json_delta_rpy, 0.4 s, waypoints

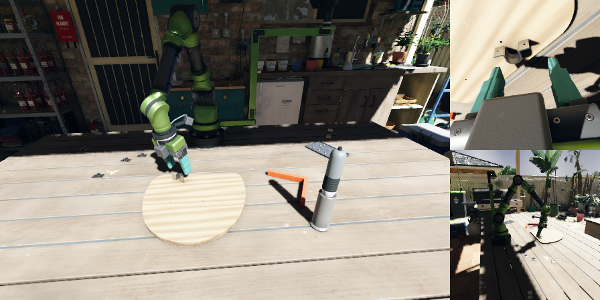R 310 -89 54, -20 15 -97, -60 -80 0, 63. Camera 906 29 422, -88 5 -47, 7 100 -2

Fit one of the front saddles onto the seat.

{"arm": {"position": {"x": 7.2, "y": 1.2, "z": 0.6}, "rotation": {"roll": -17.1, "pitch": -21.0, "yaw": 7.3}}}
